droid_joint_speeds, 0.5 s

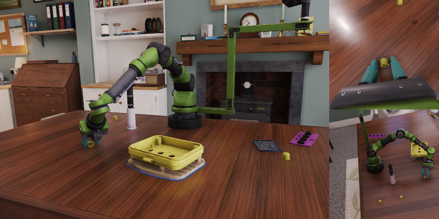R joints 0 59 -23 75 -45 79 -81, 424 -247 23, -40 -56 -73, -81 58 0, 38. Camera 1210 401 343, -90 -38 -20, -38 92 -2

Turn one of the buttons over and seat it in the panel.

[-0.20, 0.36, -0.20, -0.28, -0.29, 0.42, -0.03, 0.60]
